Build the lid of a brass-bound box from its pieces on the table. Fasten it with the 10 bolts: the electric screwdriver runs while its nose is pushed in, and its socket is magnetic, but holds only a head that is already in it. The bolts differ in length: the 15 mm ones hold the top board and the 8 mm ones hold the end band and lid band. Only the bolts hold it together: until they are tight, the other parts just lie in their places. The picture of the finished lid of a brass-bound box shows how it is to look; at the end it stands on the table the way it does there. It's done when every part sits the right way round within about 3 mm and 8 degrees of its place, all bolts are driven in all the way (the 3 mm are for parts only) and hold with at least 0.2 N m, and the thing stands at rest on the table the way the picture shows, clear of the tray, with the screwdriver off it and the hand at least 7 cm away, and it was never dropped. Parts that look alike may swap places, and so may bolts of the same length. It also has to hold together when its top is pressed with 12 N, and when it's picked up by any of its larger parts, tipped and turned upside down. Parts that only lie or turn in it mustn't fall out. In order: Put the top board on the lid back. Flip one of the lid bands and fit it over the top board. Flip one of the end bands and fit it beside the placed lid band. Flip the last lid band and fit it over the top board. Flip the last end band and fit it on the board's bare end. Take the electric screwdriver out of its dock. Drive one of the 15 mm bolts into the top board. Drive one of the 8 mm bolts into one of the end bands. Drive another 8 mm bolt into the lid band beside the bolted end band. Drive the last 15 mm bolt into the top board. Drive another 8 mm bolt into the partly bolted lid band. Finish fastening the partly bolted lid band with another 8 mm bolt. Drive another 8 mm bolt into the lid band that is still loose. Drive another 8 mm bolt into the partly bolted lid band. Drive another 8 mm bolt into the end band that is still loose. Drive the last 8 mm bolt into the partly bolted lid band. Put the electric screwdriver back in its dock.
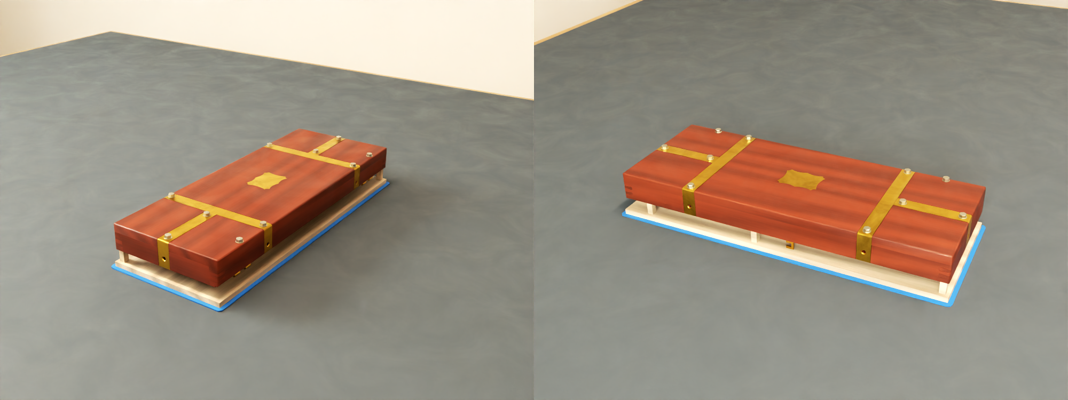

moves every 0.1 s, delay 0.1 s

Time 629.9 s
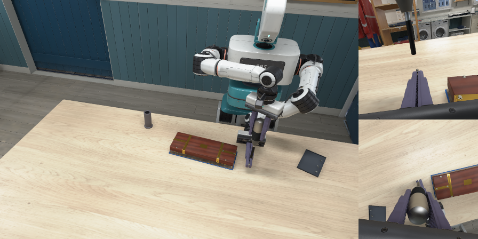C538 R578675444500600499424501566037e525623496 L578721446476523406403501525001e628651471

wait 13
L500498500
L500495500
L501491500
L501488500
L501485500
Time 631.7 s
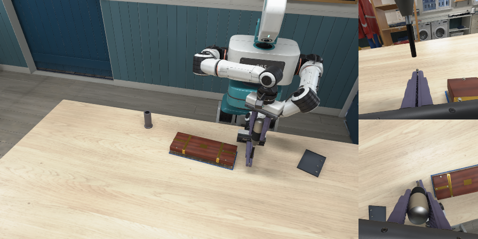C538 R578675444500600499424501566037e525623496 L578719446476524406403501525001e629650471

L500485500
L500488500
L500490500
L500493500
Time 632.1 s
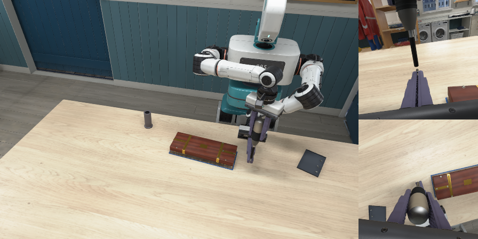C538 R578675444500600499424501566037e525623496 L578713445476524406403501525001e631645470

R500499500501499500500 L500495500
R500499500501496500500 L500497500
R500499501500493500500 L500498500
R500499501500490500500 L500498500500500500500
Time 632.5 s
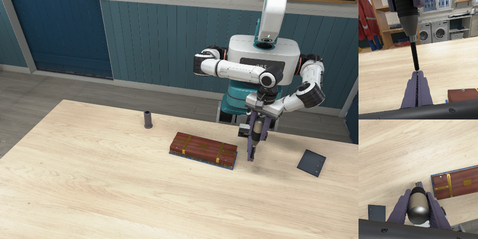C538 R578675444500600499423501564037e526624496 L578711445476524406403501525001e631644470

R500499501500489500500
R500500500500488500500
R500499500500488500500
R500499500501489500500
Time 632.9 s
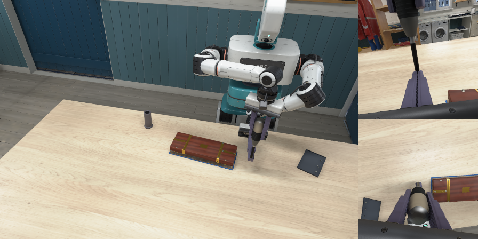C538 R579675444501600499413501550037e525624496 L578711445476524406403501525001e632643470

R500499501500490500500
R500499501500498500500
R500499501500506500500
R500499500501510500500
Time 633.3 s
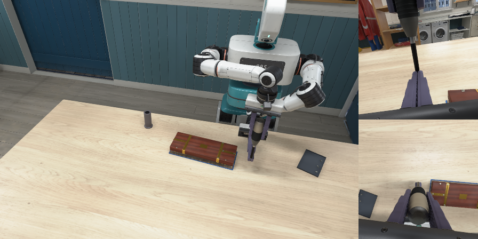C538 R578675444501600499408501540037e525624496 L578711445476524406403501525001e632643470

R500499500501511500500
R500499500500511500500
R500499501500509500500
R500499501500502500500
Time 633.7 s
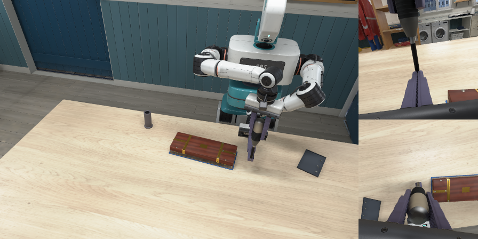C538 R578675444501600499416501554037e525624496 L578711445476524406403501525001e632643470

R500499500500496500500
R500499500500495500500
hold
hold
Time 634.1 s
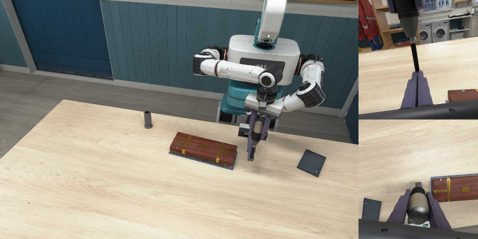C538 R578675444501600499415501553037e525624496 L578711445476524406403501525001e632643470

hold
Le510511496
hold
hold
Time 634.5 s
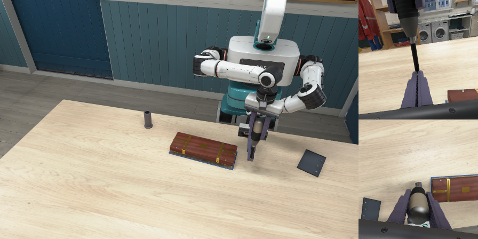C538 R578675444501600499415501552037e525625496 L578711446476524406403501525001e633645469

hold
hold
hold
hold
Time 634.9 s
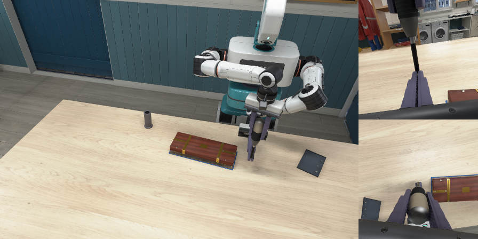C538 R578675444501600499415501552037e526625496 L578711445476524406403501525001e634646469

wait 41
L500500500500500500514
L500500500500500500508
hold
hold
hold
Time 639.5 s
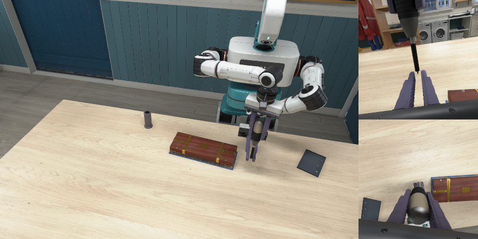C538 R578675444501600499415501552037e526625496 L578711445476524406403501525015e634646469

hold
R500498500 L500500501
R500497500 L501500503e496497502
R500494501 L502499506e493494503
R498491503500501500500 L503497509e493492503
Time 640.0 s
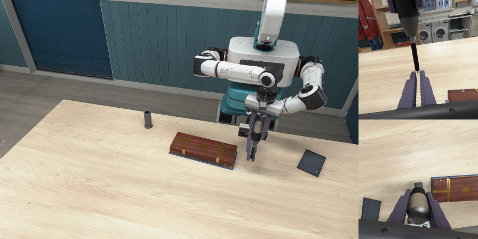C538 R578675444501600499415501552037e526625496 L578711446476524406403501525009e633646469

R493488506 L505496511502500500500
R486486512500502500500 L509497512506500499500
R478482518500504500500e475487513 L514496510509500498505e515485496
R471483526501505500500e466483520 L518496507512499497500
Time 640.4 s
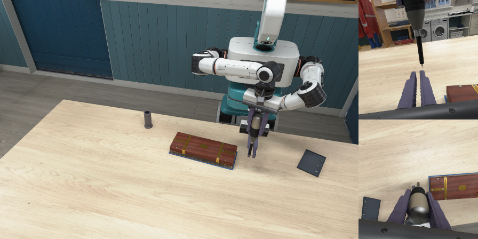C538 R575670447501600499416501554037e522623498 L581710450476528407403500525009e633642469

R464485531501506500500e460482526 L521496505515499497500
R460489534501506500500 L524496504518499497500
R458493536501506500500 L526495504519499497500
R458498536501507500500 L526495504519499497500
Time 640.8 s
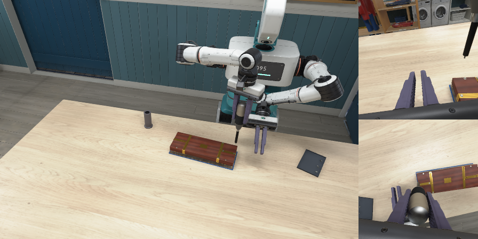C538 R560665459501600498421502561037e505617509 L590708453479549415403499524014e648633467

R458501536501507500500 L527496504519499497500
R458504536501507500500e463507537 L530497504519499497500
R459508535501507500500 L532498504519498497503
R460512534501506500500 L533499505518497497500
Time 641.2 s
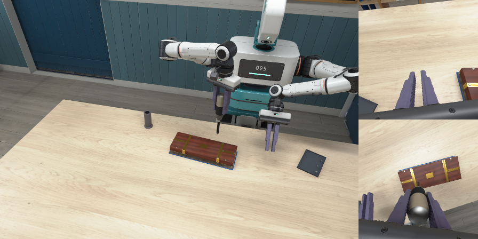C538 R542665475501600498427502569037e487620524 L602706454483572433402497522014e673624469

R460516532501506501500 L535501505518497497500e548495519
R462520531501507501500 L538504504519496497500
R466521528501506500500 L541505505519495498503
R473518523501505500500 L544505506518495498497
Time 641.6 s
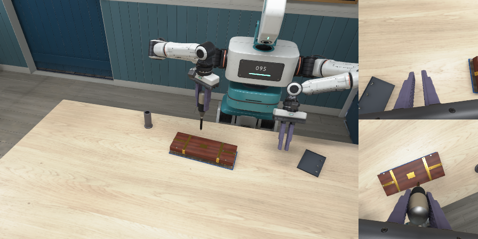C538 R525673489501600498435502576037e474628542 L617706456489588455401496516017e695623477

R481514517 L546507505518494497500
R488509510501502500500 L548511505517493497500
R494505505 L549515505515492497500e529514522
R498501502 L549519505513491497500
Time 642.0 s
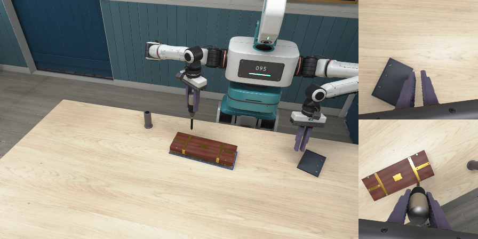C538 R515680497501600499439502579037e469635553 L637709458494598479400495506014e713630487

L545521505511490498500
L538523504509491498500
L530521503506493498500
L521518502503496498500e508515509
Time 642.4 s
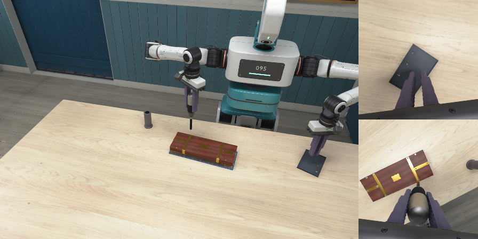C538 R515680497501600499439501579037e469635554 L656718460498600496400497492014e723637496

Re501497500 L512514500501497499500
L505510500
L501505499
L500503500
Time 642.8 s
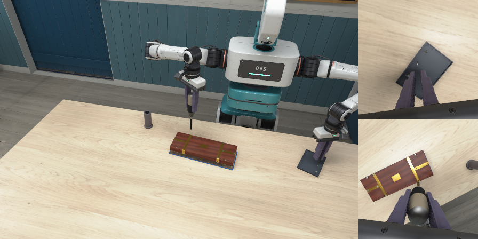C538 R515680497501600499439501579037e469634554 L662725461499600499401499487014e725640499

hold
hold
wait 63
R500500500
R500502500
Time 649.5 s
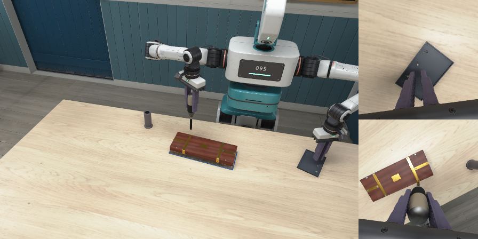C538 R515680497501600499439501579037e469634554 L662726461499600499401499487014e725641498

R501506501
R501510501
R500512500
R500512500
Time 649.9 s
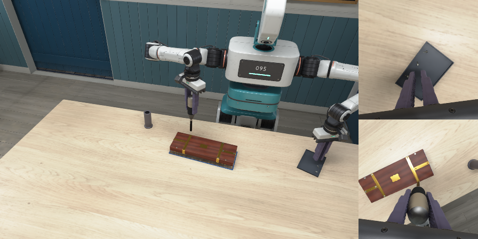C538 R515684497501600499439501579037e468635554 L662726461499600499401499487014e725641498

R500510500
R500508500
R500505500
R500503501
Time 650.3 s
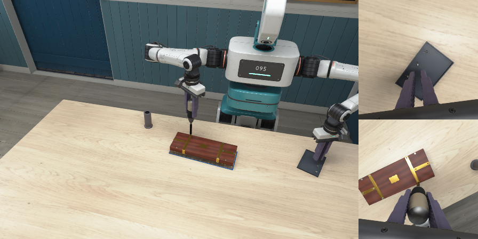C538 R515689497501600499439501579037e468637555 L662726461499600499401499487014e725641498

hold
R500500500
hold
hold
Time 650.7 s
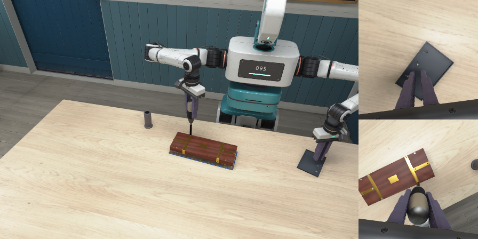C538 R515690497501600499439501579037e468638555 L662726461499600499401499487014e725641498

hold
R501499500
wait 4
R500499500
R500500500
R500502500
R500504500
R500505500
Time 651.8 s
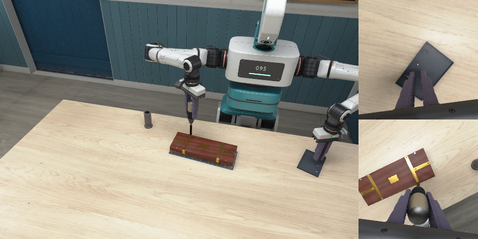C538 R515690497501600499439501579037e468638555 L662726461499600499401499487014e725640498

R500505500
R500505500
R500504500500500500500
hold
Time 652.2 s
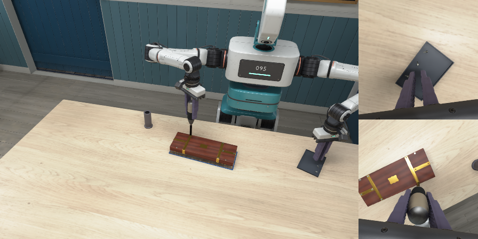C538 R515691497501600499439501579037e468638555 L662726461499600499401499487014e725641498

hold
R500504500
hold
hold
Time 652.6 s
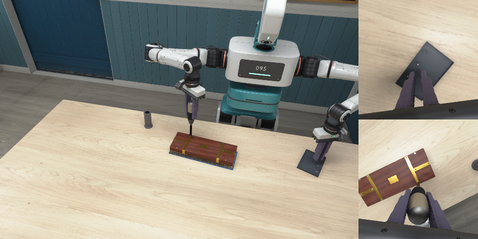C538 R515691497501600499439501579037e468638555 L662726461499600499401499487014e725641498

hold
hold
hold
R500504500
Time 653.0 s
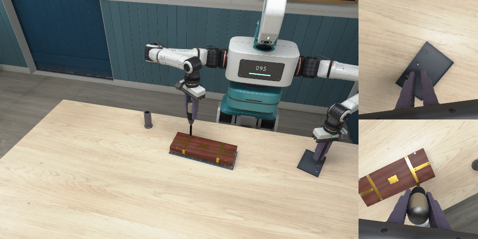C538 R515691497501600499439501579037e468638555 L662726461499600499401499487014e725641498

hold
hold
hold
hold
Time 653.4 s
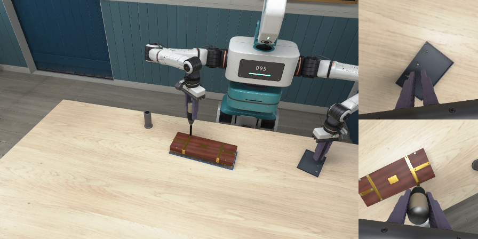C538 R515691497501600499439501579037e468638555 L662726461499600499401499487014e725641498

R500504500
hold
hold
hold
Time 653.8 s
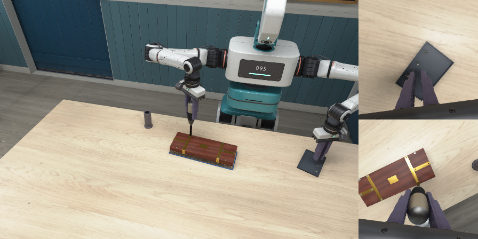C538 R515691497501600499439501579037e468638555 L662726461499600499401499487014e725641498

hold
R500504500
hold
hold
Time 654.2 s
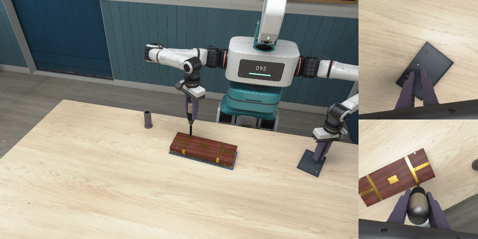C538 R515691497501600499439501579037e468638555 L662726461499600499401499487014e725641498

hold
hold
R500504500
hold
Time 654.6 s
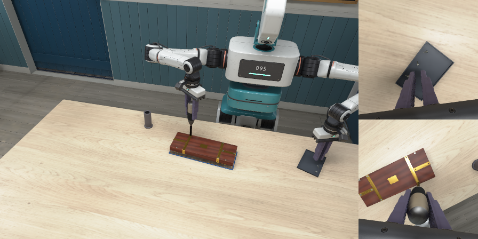C538 R515691497501600499439501579037e468638555 L662726461499600499401499487014e725641498

hold
hold
hold
hold
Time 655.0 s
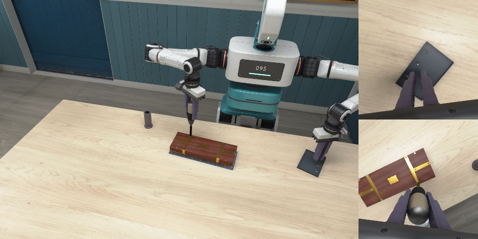C538 R515691497501600499439501579037e468638555 L662726461499600499401499487014e725641498

hold
hold
hold
hold
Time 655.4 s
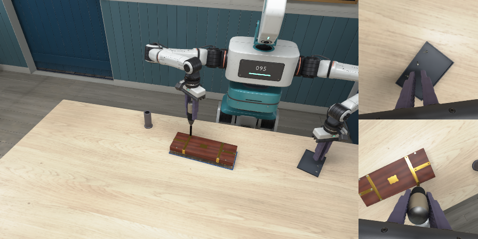C538 R515691497501600499439501579037e468638555 L662726461499600499401499487014e725641498

hold
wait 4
Re501561482
hold
hold
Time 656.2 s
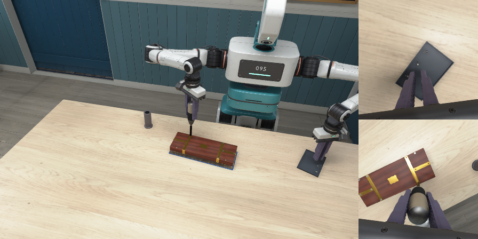C538 R515692497500600499438500579037e468642553 L663726461499600499401499487014e725642499

hold
hold
hold
R500504500
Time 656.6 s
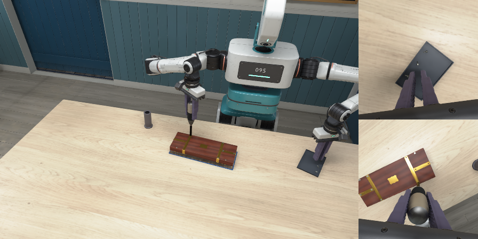C538 R515691497501600499439501579037e468653550 L662725461499600499401499487014e726643499

hold
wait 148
R500503500
R500502500 L500502498
R500499500 L500505496501500500503
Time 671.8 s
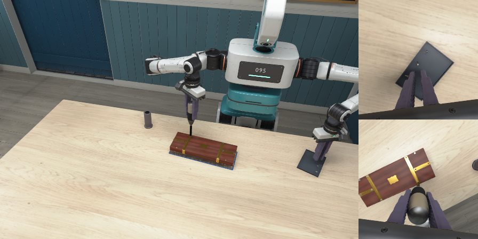C538 R515691497501600499439501579037e468653550 L662726461499600499401499487014e726643499

R500495500 L500509493501499500500
R500490500 L499511492500498500500
R500483500 L499512494
R500478500 L500511497500499500495
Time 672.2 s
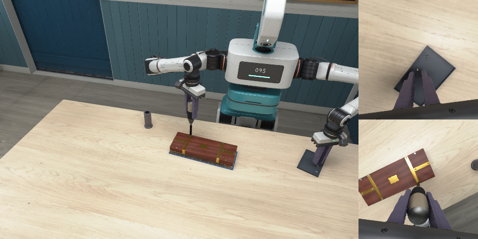C538 R515688497501600499439501579037e468653549 L662730458499600500401499485017e724643497

R500478500 L500509498
R500479500 L500506499
R501484501 L500504500500500500505
R500489501 L500502501500500500496
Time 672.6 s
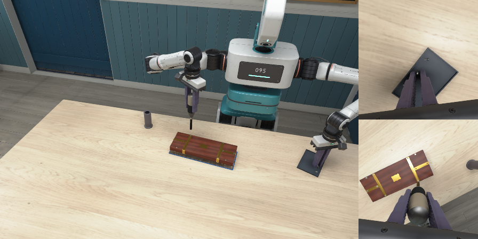C538 R515680497501600499439501579037e469649546 L662733457500600500401500485012e723644495

R500495500
L501501500
hold
hold
hold
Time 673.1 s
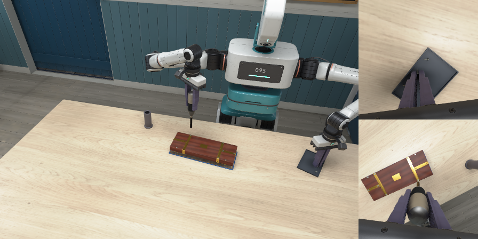C538 R515678497501600499439501579037e469647547 L662733457499600500401499485006e723644495

hold
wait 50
Re500495503 Le507595516
hold
R500498499 L506499501500498500495
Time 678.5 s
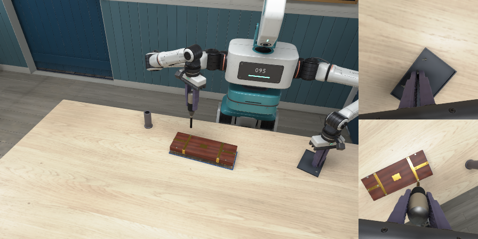C538 R515678497501600499439501579037e469646547 L660733457499600500401499488006e723647495

L511496501500496500500
L511493504
L506492506
L495498507
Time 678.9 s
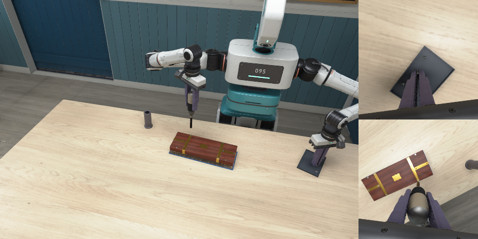C538 R515678497501600499439501579037e469645547 L661731458499600500401499485006e724666498

L490503506
L494505504
L498505502500500500508
hold
